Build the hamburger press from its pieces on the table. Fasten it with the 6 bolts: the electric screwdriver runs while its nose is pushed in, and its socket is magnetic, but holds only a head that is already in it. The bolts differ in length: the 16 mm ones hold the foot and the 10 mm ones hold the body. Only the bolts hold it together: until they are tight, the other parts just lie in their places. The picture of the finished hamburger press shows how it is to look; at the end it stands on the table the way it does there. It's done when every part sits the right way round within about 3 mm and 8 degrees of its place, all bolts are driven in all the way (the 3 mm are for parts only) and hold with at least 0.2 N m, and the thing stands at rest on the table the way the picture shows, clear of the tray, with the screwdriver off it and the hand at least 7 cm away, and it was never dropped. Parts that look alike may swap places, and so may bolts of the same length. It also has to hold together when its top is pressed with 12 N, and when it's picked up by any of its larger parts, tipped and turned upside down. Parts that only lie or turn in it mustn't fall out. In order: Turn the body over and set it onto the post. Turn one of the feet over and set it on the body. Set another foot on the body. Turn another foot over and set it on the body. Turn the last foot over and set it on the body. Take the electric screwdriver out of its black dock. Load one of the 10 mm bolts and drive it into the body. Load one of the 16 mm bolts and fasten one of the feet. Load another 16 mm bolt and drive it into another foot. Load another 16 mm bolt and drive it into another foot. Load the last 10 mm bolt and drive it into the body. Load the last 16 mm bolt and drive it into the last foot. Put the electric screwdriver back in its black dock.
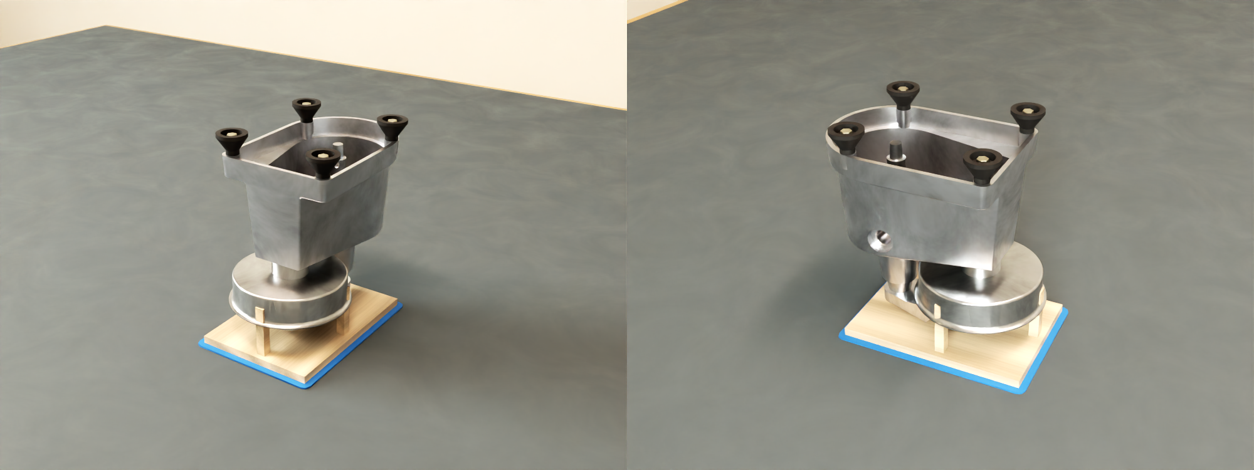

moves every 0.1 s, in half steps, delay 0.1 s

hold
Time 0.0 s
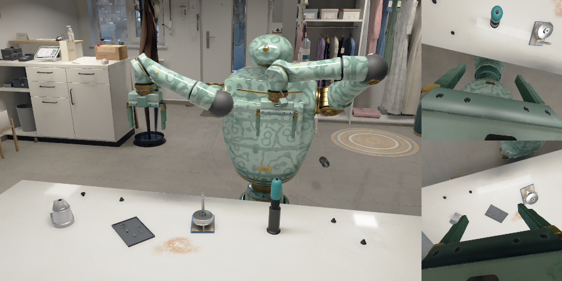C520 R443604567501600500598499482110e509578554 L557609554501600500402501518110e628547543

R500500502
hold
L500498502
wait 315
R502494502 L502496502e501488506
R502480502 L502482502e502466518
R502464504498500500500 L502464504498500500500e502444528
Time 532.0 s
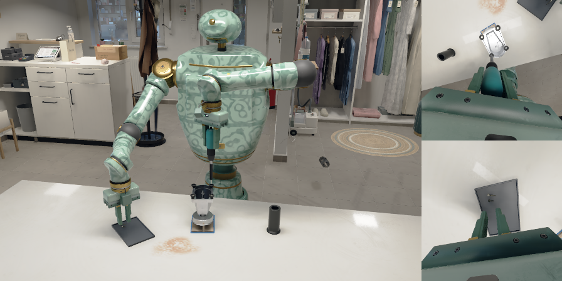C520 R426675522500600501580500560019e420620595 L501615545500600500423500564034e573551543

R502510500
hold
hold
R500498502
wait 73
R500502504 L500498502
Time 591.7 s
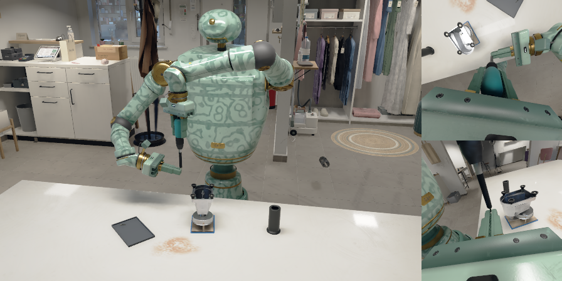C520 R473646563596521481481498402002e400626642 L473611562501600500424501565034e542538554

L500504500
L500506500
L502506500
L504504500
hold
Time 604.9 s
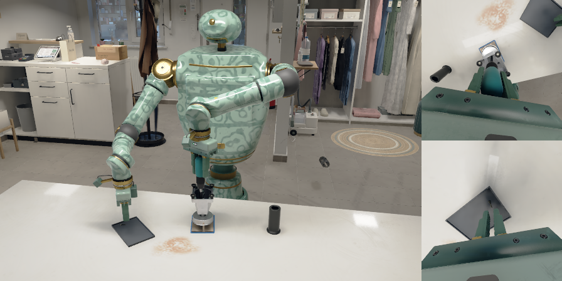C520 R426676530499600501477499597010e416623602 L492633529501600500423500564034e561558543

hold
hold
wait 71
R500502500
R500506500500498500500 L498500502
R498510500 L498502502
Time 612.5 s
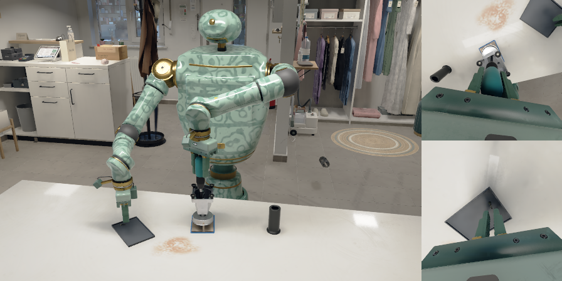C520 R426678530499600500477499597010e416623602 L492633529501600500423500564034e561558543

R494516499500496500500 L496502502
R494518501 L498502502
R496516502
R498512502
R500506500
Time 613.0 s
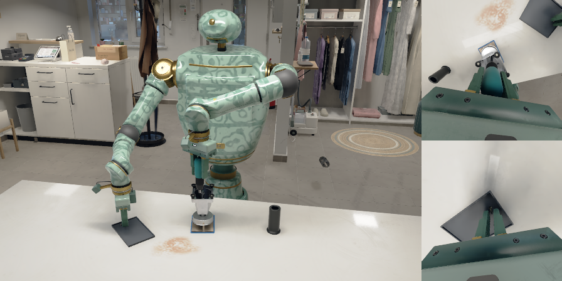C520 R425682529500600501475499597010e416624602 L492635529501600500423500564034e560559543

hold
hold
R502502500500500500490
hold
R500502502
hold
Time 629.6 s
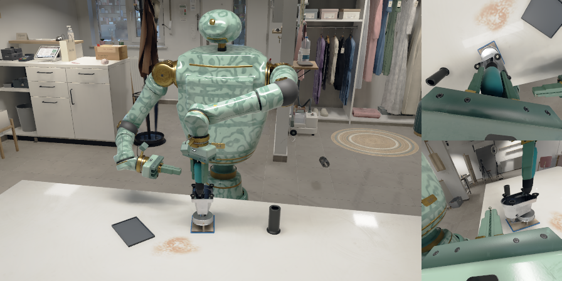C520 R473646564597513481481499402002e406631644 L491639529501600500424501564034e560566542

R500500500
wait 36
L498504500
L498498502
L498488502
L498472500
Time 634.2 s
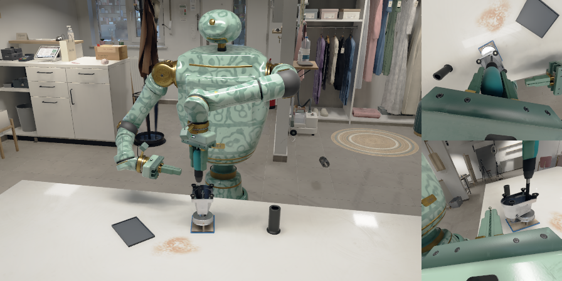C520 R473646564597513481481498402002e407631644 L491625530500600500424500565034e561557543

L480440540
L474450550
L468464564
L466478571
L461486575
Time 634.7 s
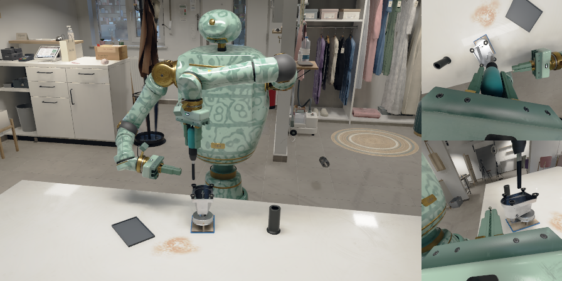C520 R473646564597513481481498402002e407631644 L485611541500600500424500565034e557546546

L464490573
L468494564
L476498550
L483498533
L490498519
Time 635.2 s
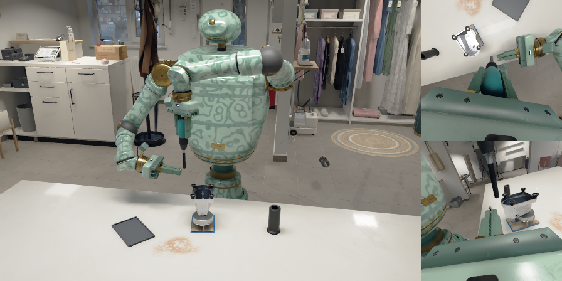C520 R473646564597513481481498402002e407631644 L476609559500600500424500565034e546541551

L495496510
hold
hold
L502498500
hold
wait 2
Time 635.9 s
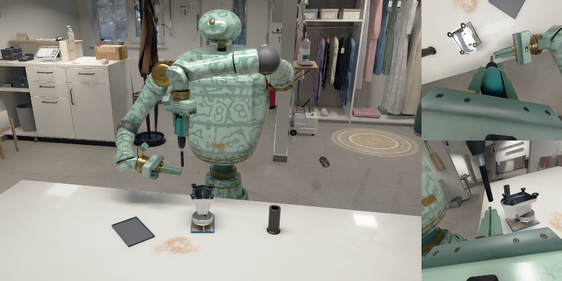C520 R473646564597513481481498402002e407631644 L475609561500600500424500565034e546541551

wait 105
L500498502
L496498504
L494500505
L493502507
L493504507
L494506505
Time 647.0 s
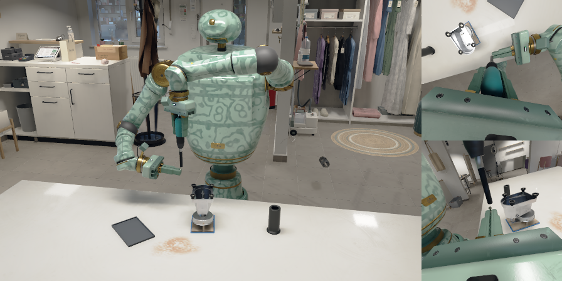C520 R473646564597513481481498402002e407631644 L473610562500600500424500565034e544542551

L496506504
L500504502
L502504502
L502504502
L500504502
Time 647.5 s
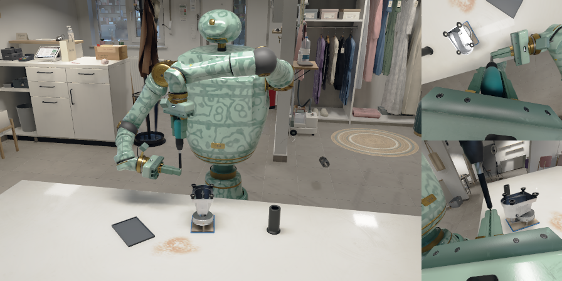C520 R473646564597513481481498402002e407631644 L473612563500600500424500565034e543543552

L500506500
L502506500
hold
R502494500 L504504502
hold
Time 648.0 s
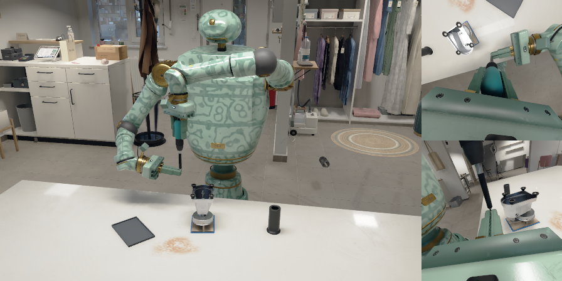C520 R473647564597513481481498402002e407631644 L473612563500600500424500565034e543543551

hold
L500504502
L498504502
hold
L500504500
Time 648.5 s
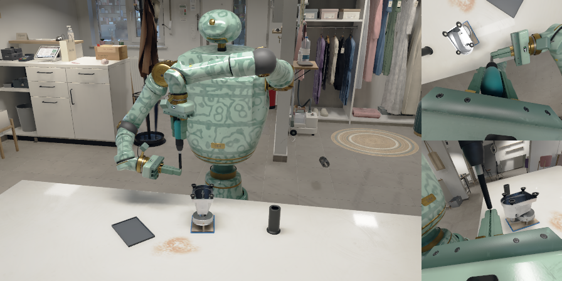C520 R473646564597513481481498402002e407631644 L472612563500600500424500565034e543543552

L500506498
L502506498
L502508500
L500508502
L500508502
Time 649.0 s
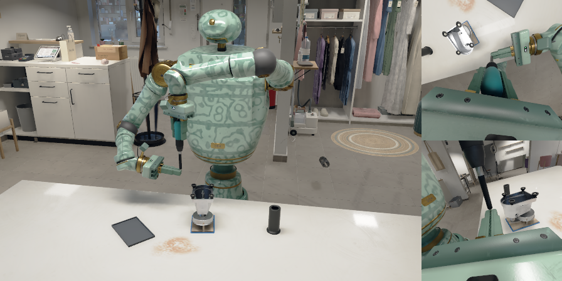C520 R473647564597513481481499402002e407631644 L473613563501600500424500565034e543543551

R502496500498500496500 L500508502
R502496500497500490500
R502496498497500484500
R502494498498500482500 L500504502
R502494500497500484500
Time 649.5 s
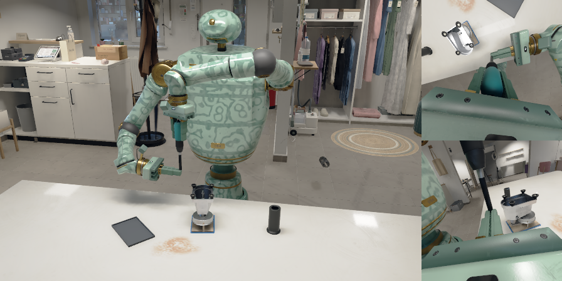C520 R473646563598506481481499402002e408632644 L472614563500600499423501564034e543544551

hold
R502496500 L502504502
L502502502
L502498502
L502498502
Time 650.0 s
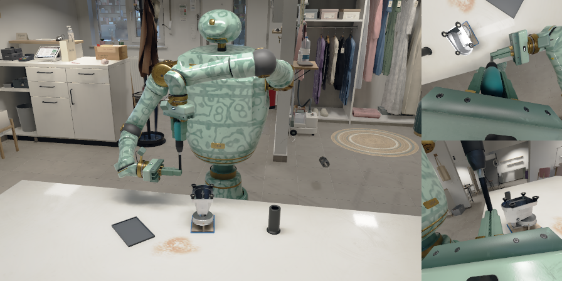C520 R473646563598501480480499402002e410633644 L472613563500600499423500564034e543544551

L502498502
hold
hold
hold
hold
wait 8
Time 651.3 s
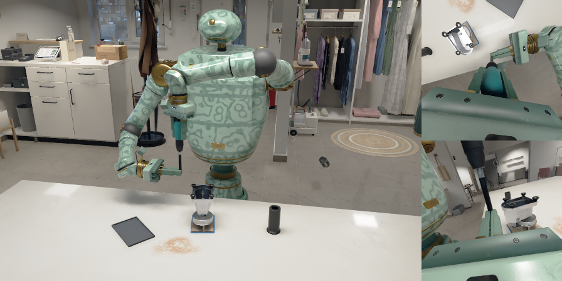C520 R473646563598500481481499402001e410633644 L472613563500600499424500565034e543543551

hold
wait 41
R500498500500500498515
R500498500500500498511
hold
hold
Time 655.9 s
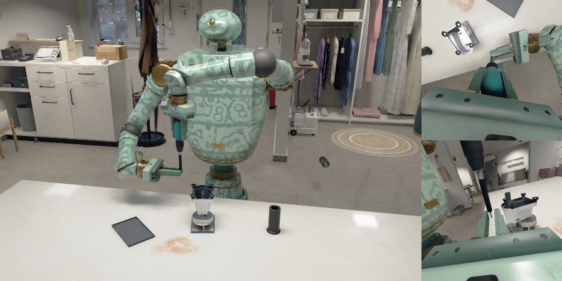C520 R473646563598500481481499402012e410634644 L473613563500600500424500565034e543544551

R498500502
R492500503
R482500504
R469500507 L500496500
R459498511 L500494500
R457498510 L500490500
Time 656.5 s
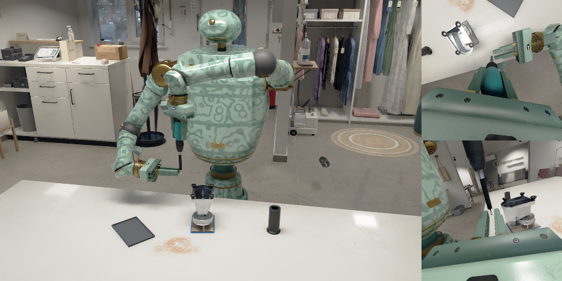C520 R469646564598500480480499402012e408632645 L473613563500600500424500565034e543544551

R461500507 L504490496
R471502506 L511490487
R482502504 L520492478
R492500503 L529492466
L536496457
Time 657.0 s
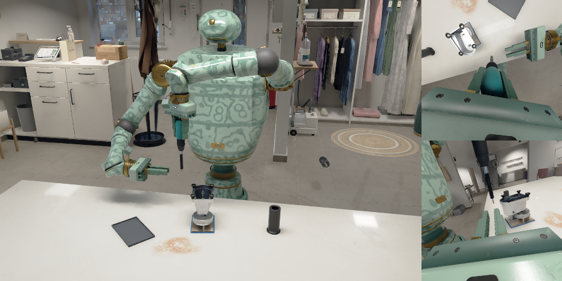C520 R460646566598500480480499402012e404629646 L475612560500600500424500565034e546543550

L538500449
L536504449
L532506459
L522508472
L513508483
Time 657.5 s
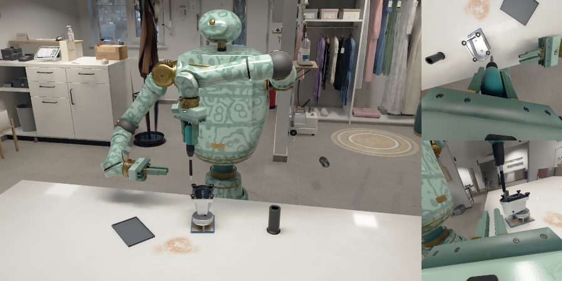C520 R460646566598500481481499402012e404629646 L484612548500600500424500565034e556545547

L507508493
L504506498
L502502500
hold
hold
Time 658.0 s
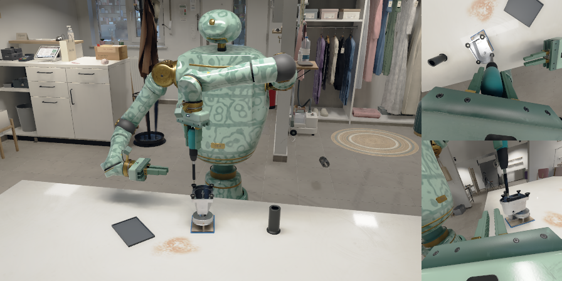C520 R460646566598500481481499402012e404629646 L486615545500600500424500565034e558547546

L500498502
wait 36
L500498500
L500502502
L498504502
L498504502
L500504502
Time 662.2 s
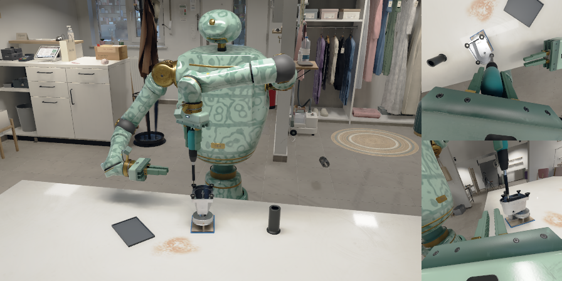C520 R460646566598500481481499402012e404629646 L485616545500600500424500565034e557547546

L502504502
L502504500
L500504500
L500502500
L500500500
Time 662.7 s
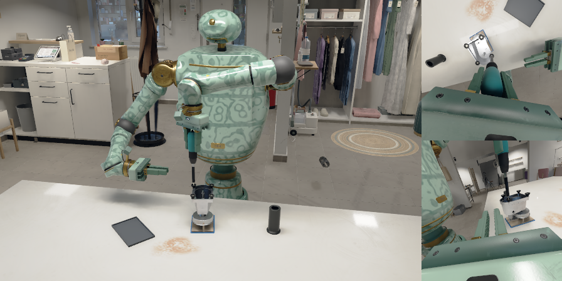C520 R460646566598500481481499402012e404629646 L485617545500600500424500565034e557549545

hold
hold
hold
hold
hold
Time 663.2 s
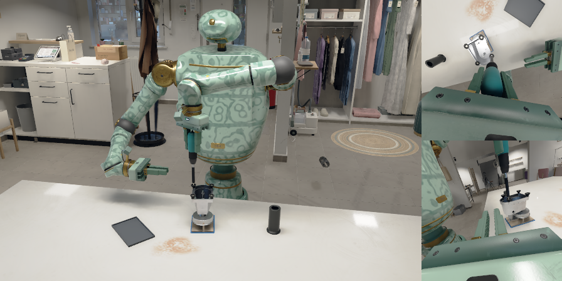C520 R460646566598500481481499402012e404629646 L485618545500600500424500565034e557549545

hold
hold
hold
hold
hold
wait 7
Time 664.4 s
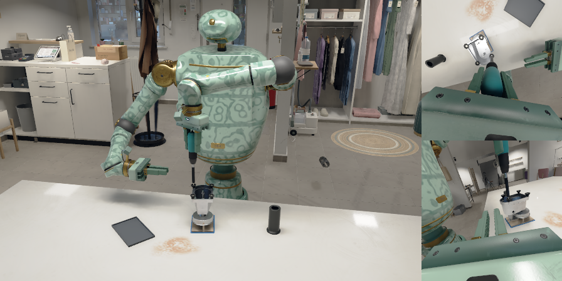C520 R460646566598500481481499402012e404629646 L485618545500600500424500565034e557549545

hold
hold
hold
hold
hold
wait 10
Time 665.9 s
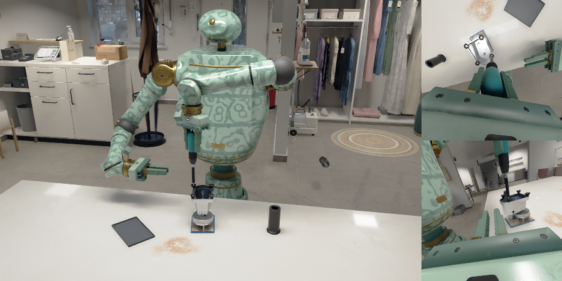C520 R460646566598500481481499402012e404629646 L485618545500600500424500565034e557549545

hold
hold
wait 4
L502500502
L504504502
L506504503
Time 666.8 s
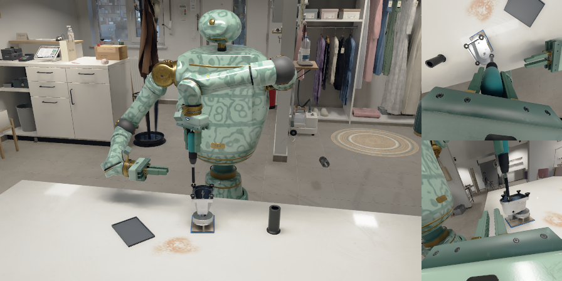C520 R460646566598500481481499402012e404629646 L485618545500600500424500565034e557549545

L504504502
L500502502
L498500500
L500500500
L504500500
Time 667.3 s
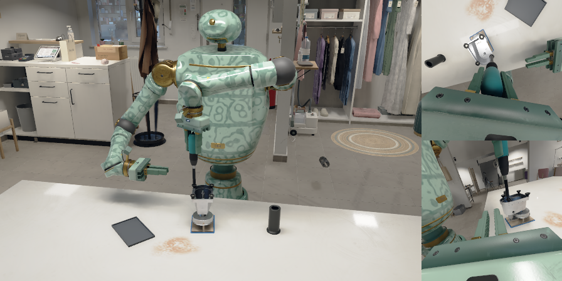C520 R460646566598500481481499402012e404629646 L486619545500600500424500565034e557549545

hold
L504498504500502498500
hold
L499498506
L498500504
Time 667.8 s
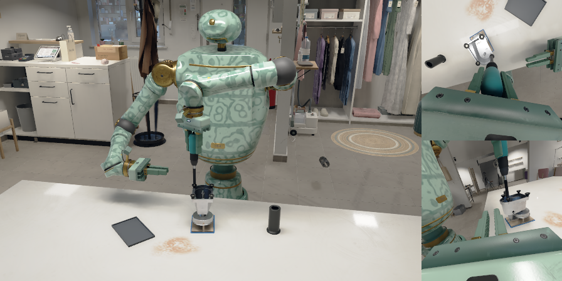C520 R460646566598500481481499402012e404629646 L486619545500600500424500565034e558549545

hold
L498498500
L498498500
L498498498
L500498498
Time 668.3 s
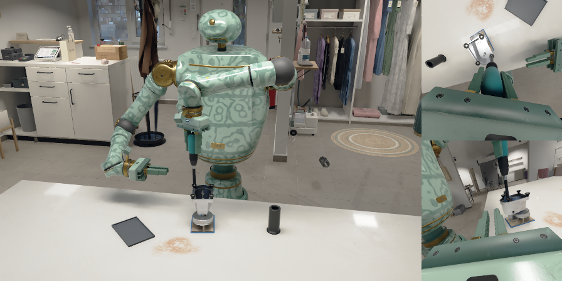C520 R460646566598500481481499402012e404629646 L486619545501600500424501565034e557549545

L502498498
L504498498
L504498502
hold
L500500504
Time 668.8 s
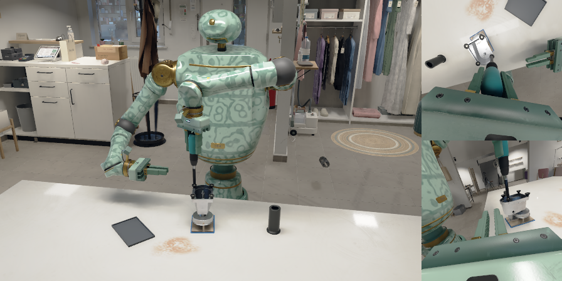C520 R460646566598500481481499402012e404629646 L486619545500600500424500565034e557550545

hold
hold
hold
hold
Le496486506
Re504502502
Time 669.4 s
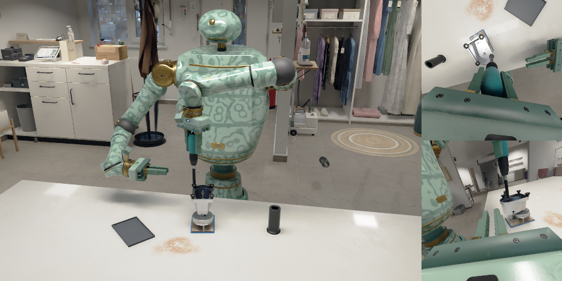C520 R460646566598500481481499402012e404629646 L486619545500600500424500565034e557550545

hold
hold
hold
hold
hold
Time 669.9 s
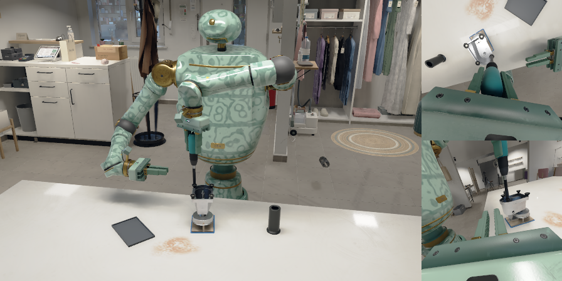C520 R460646566598500480480499402012e405629646 L486619545501600500424500565034e557548545

hold
hold
L500500500
hold
hold
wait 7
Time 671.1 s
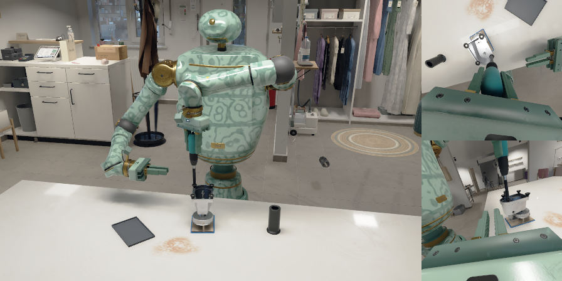C520 R460646566598500481481499402012e405629646 L486619545501600500424500565034e557548545

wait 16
L500502500
L500504500
L500508498
L500510498
L500512500
hold
L500510500
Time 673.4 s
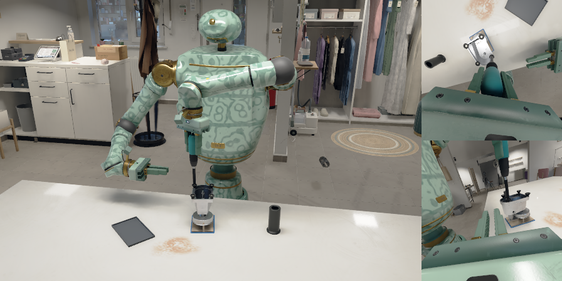C520 R460646566598500481481499402012e405629646 L486620545501600500424501565034e557549545

hold
hold
hold
hold
L502510502
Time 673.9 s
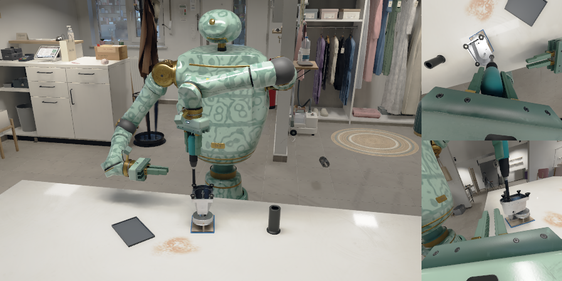C520 R460646566598500481481499402012e405629646 L486620545500600500424500565034e557549545

hold
hold
hold
hold
hold
